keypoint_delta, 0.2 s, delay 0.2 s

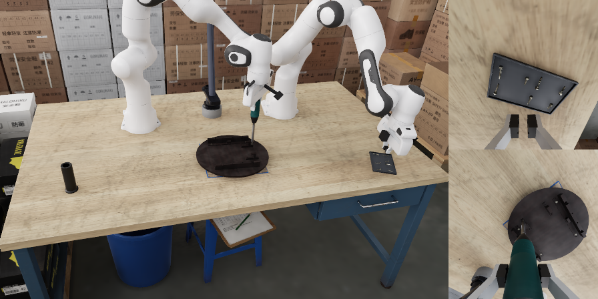R 159 734 1437, 0 100 0, -46 0 -89, 36. L 725 889 1378, -13 99 3, 14 5 -99, 10. Camera 961, 2 56 83, 100 -4 0

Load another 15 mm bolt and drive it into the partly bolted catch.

R500499500495500491504500509 L495538505525501491539504492
